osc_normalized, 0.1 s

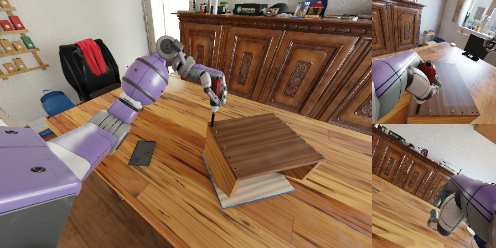R 538 -350 303, 51 13 -85, 86 0 51, 1, tips 18 35 107, 18 59 108, 6 43 74, -10 40 66. L 533 188 325, -33 -64 -69, -87 50 -5, 0, tips 16 -42 123, 24 -49 124, 6 -44 121, -10 -44 55. Base. Head 35 40. Camera 154 49 565, 62 44 -64, 58 -81 0

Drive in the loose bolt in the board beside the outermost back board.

[0.000, 0.000, 0.000, 0.000, 0.000, 0.000, 0.97, 0.000, 0.000, 0.000, 0.000, 0.000, 0.000, 0.000, 0.000, 0.000, 0.000, 0.000, 0.000, -0.005, -0.008, 0.027, 0.000, 0.000, 0.000, 1.00, 0.000, 0.000, 0.000, 0.000, 0.000, 0.000, 0.000, 0.000, 0.000, 0.000, 0.000, 0.000, 0.000, 0.000, 0.000, 0.000, 0.000]
